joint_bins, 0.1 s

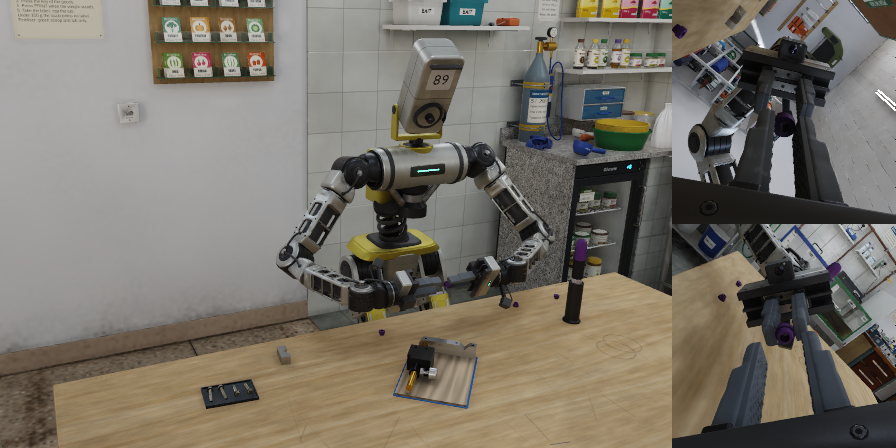R joints 10 42 -16 94 -48 76 -149, 389 -148 140, 0 100 -1, 50 1 87, 27. L joints 36 27 -62 95 -48 35 -148, 391 -95 140, 0 -100 -1, 50 -1 87, 15. Torso joints 378. Base. Camera 1655 -1025 779, -86 41 -30, 42 91 1

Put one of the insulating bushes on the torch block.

128 127 127 129 127 127 128 63 128 128 128 128 128 128 128 0 128 128 128 128
